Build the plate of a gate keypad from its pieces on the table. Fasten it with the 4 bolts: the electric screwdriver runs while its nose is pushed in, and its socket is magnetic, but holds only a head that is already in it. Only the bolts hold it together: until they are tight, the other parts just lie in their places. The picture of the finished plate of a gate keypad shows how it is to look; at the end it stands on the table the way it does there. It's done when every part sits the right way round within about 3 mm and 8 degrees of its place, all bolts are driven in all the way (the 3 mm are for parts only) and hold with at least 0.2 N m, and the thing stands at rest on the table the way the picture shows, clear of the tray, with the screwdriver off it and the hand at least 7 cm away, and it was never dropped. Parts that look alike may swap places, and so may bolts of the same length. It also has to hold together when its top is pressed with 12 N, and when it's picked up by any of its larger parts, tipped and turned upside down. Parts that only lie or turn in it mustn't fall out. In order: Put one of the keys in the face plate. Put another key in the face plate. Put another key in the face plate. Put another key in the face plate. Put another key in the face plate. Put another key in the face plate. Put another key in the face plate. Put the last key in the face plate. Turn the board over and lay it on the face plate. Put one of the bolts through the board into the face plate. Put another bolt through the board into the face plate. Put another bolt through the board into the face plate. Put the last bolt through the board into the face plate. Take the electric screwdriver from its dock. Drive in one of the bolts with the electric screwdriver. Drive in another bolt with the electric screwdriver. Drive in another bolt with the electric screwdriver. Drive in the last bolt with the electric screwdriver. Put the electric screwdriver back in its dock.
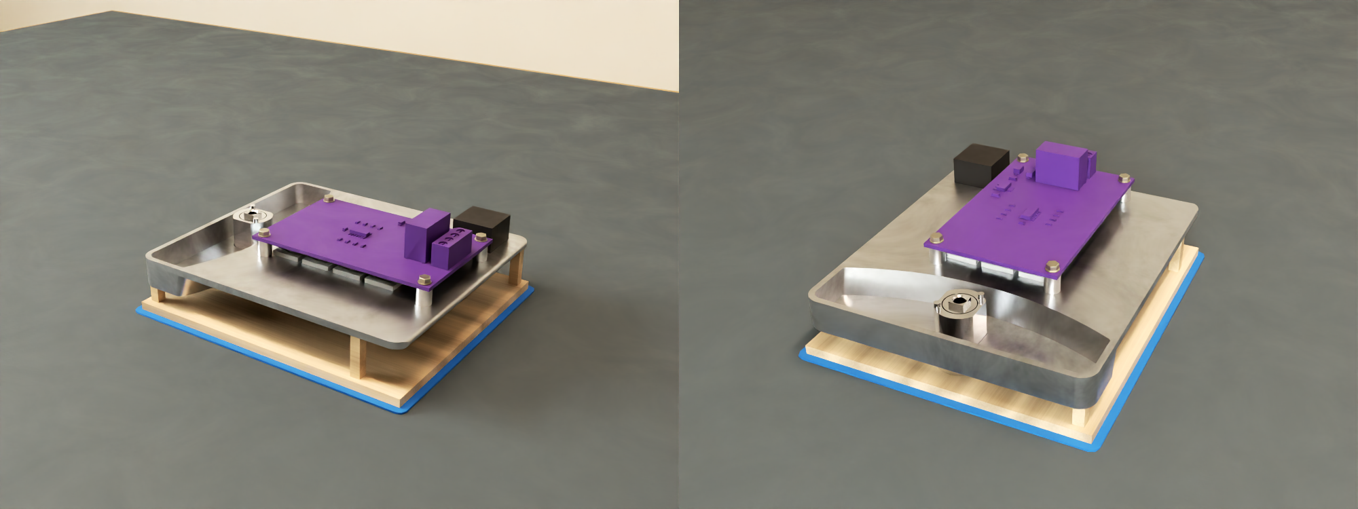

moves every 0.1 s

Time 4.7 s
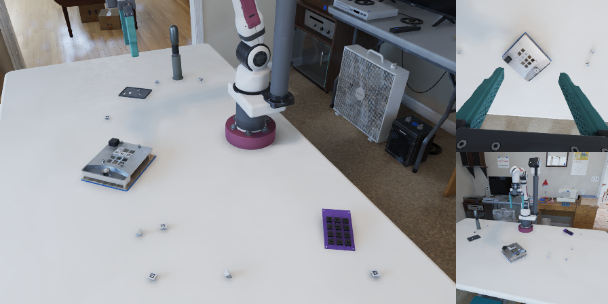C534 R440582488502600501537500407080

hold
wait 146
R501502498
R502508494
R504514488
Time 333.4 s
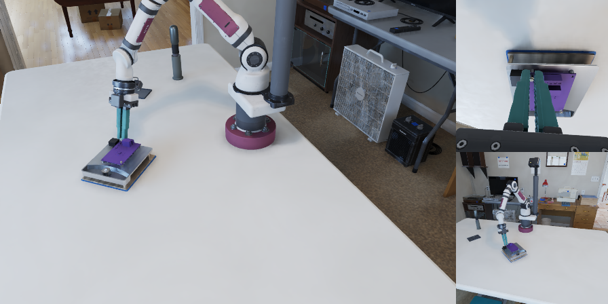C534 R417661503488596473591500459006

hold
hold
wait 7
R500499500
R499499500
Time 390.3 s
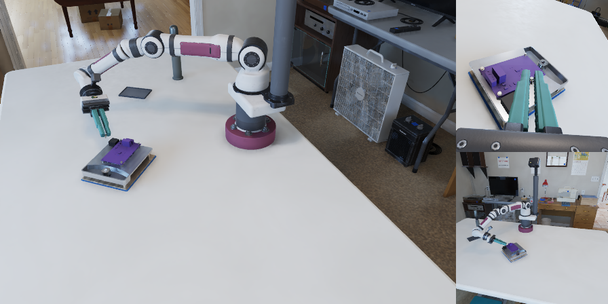C534 R410650491543533416414488451006

R500503455496505484500
R500508465497504488500
R500513477497503492500
R500513487498502495500
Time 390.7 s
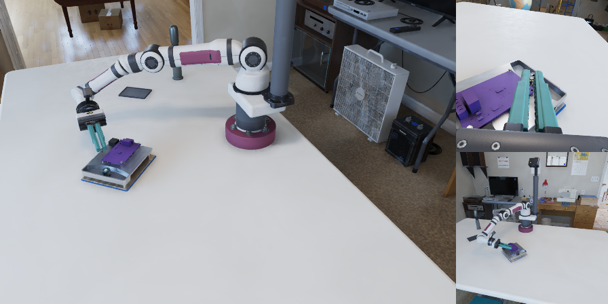C534 R410654478544522413411500455006

R500508495
hold
hold
hold
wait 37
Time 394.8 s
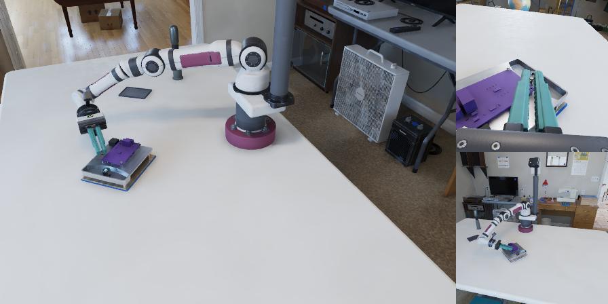C534 R410655477544521413410501455006

R500503499502500497500
R500505499503500495500
R500506499502500496500
R500505500
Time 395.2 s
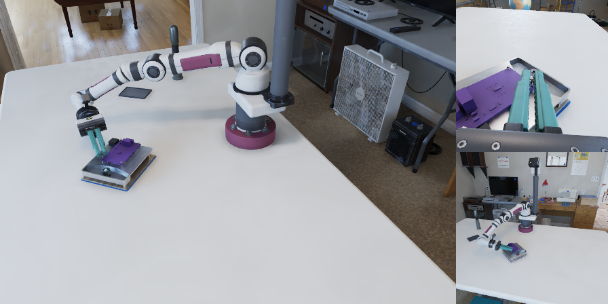C534 R410657477545522413411506455006

R500504500
R499502500
R499502500
R500502499
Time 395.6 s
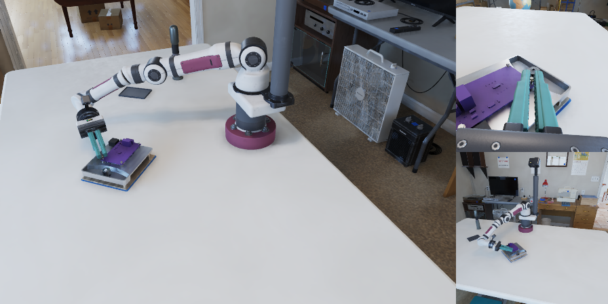C534 R410658477545522413411506455006

R500502500
hold
R500502501
R500503500
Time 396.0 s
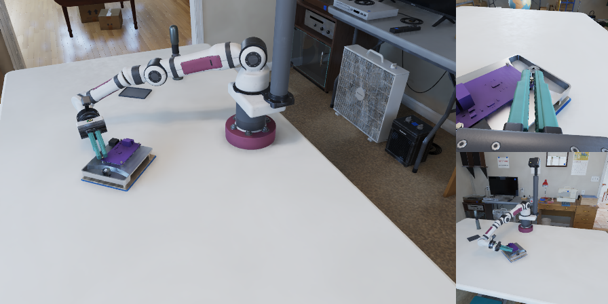C534 R410659477545522413411506456006

hold
hold
hold
hold
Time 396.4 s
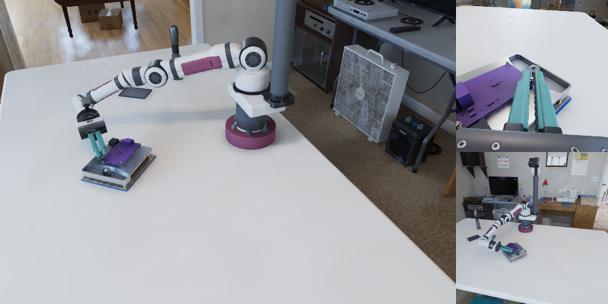C534 R410659477545522413411506456006

hold
hold
hold
hold
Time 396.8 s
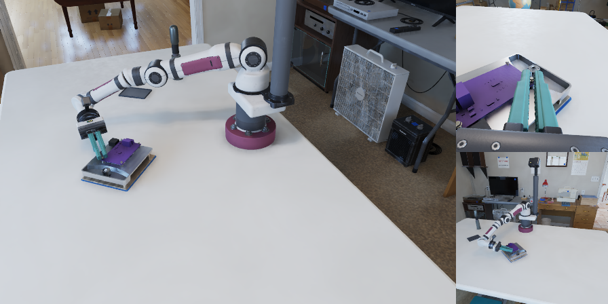C534 R410659477545522413411506456006

hold
R500501500
hold
R500500500500500499515
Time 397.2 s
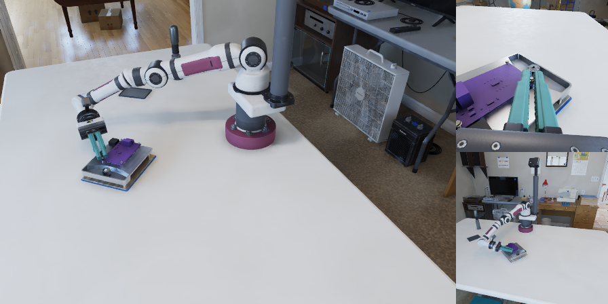C534 R410659477545522413411506456006

R500500500500500499504
R500500500500500500500
hold
hold
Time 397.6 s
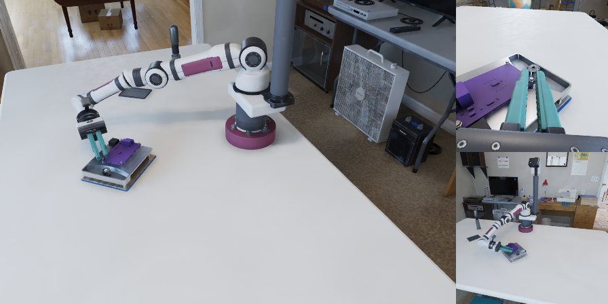C534 R410659477545522413411507455010

hold
hold
hold
hold
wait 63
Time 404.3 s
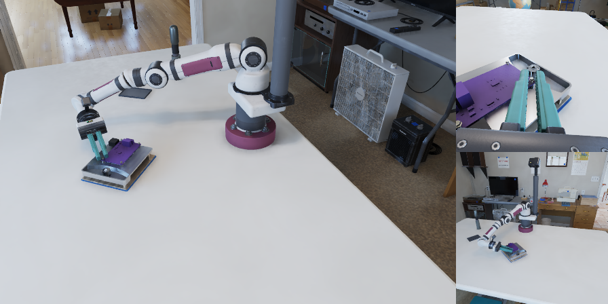C534 R410659477545522413411507455010

R499495502
R499489504
R499484509501500500500
R501482514502500501540
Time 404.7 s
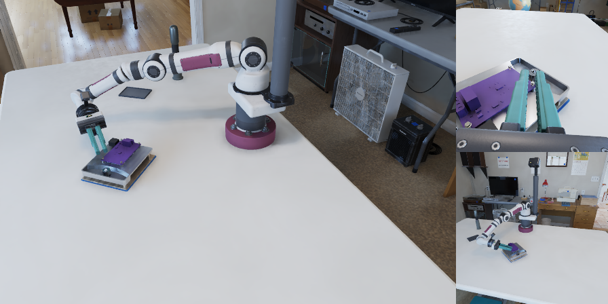C534 R409655480544522413411507456010

R504481524504500502540
R507480534506500503540
R509481543508499504529
R511484549510499505500
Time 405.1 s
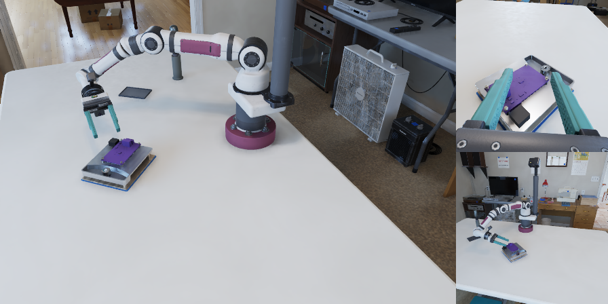C534 R412647494542532415410506457056

R513486553511499505500
R513488554512499505500
R514487554512499505500
R515485555513499505500
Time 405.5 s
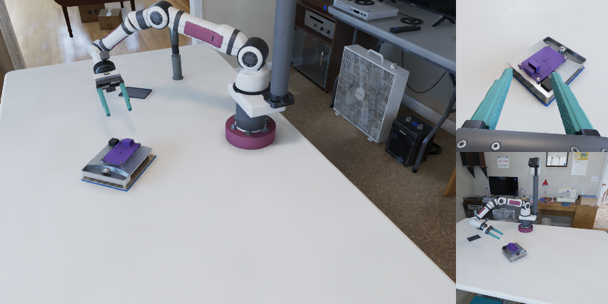C534 R417642516538548421409506459056

R515484556514498506500
R513484557514498506500
R513486557514499506500
R514488556515499506500
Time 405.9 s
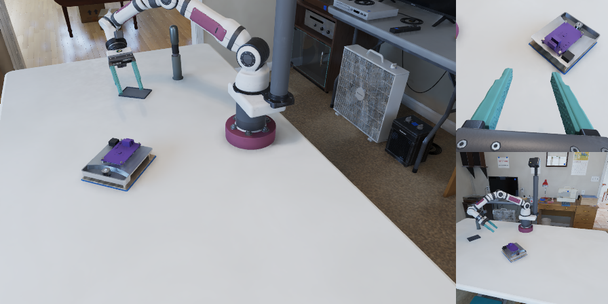C534 R422635539533565432408505460056

R513487554515499506500
R510486553515499506500
R510485554515499507500
R511484556516499507500
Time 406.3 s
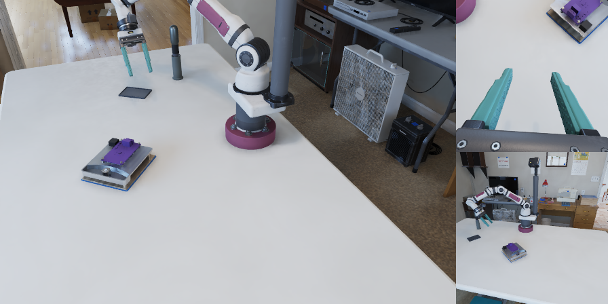C534 R427630561526581447408504461056

R511484556516500507500
R511484555515500506500
R512484554515500506500
R512483555515499506500
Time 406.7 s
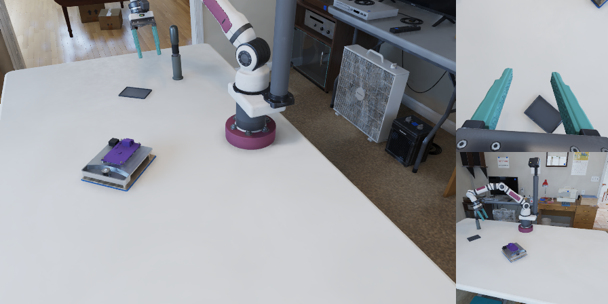C534 R432623583518592464408503462056

R512483554515500507500
R511484554515500507500
R511485554515500506500
R511485555514500505500
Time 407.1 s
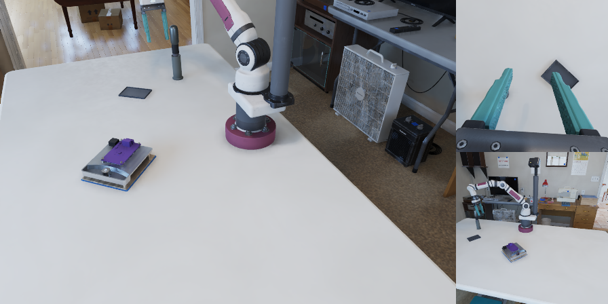C534 R436616605509598483407502462056

R511485555513500506500
R510485555513500506500
R509486555512500505500
R509486554511500504500
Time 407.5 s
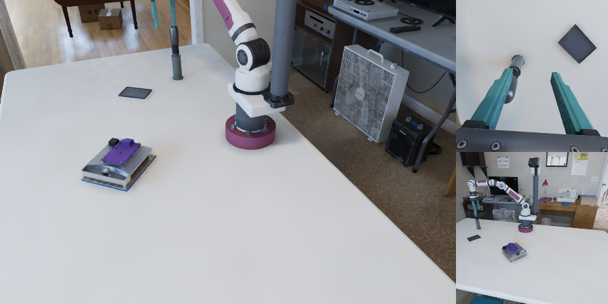C534 R440610627501600498407501463056

R510491548509500504500
R510496540508500504500
R508501532507500503500
R505504524505500502500
